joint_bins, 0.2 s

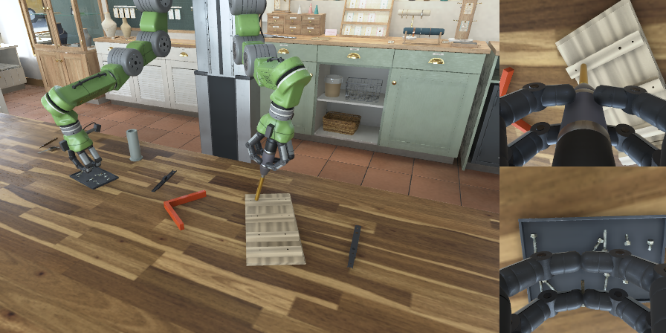R joints 0 10 54 21 40 -115 -39, 537 -187 31, -17 3 -99, 21 98 0, 0, tips 18 -7 129, 18 6 128, -18 7 129, -18 -7 129. L joints 38 6 70 24 65 -140 -76, 471 439 148, -1 -25 -97, 9 96 -25, 13, tips 18 15 129, 18 -14 129, -18 -13 129, -18 13 129. Torso joints 724. Base. Camera 1277 779 589, -80 -39 -46, -43 90 -1

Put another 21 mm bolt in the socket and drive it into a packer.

128 127 131 128 129 126 129 0 128 128 128 128 128 128 128 128 128 128 128 128 139 160 103 104 144 125 120 0 128 128 128 128 128 128 128 128 128 128 128 128 128 128 128 128
